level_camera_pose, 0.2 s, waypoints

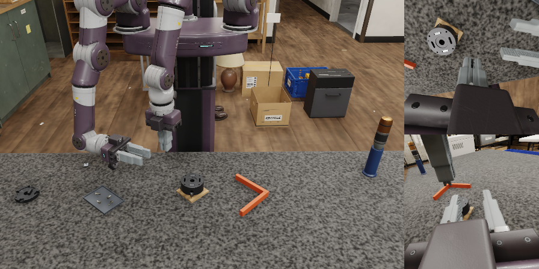R -184 607 849, 91 3 -41, -40 -4 -91, 36. L -112 574 863, 2 100 1, -90 2 44, 4. Base. Camera 748, 0 53 85, 100 0 0
R454652462591503459460496409036 L472643466502600501410502544004 B500500500

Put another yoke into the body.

R438654450571519432434482427036 L478646465506600501446503584000
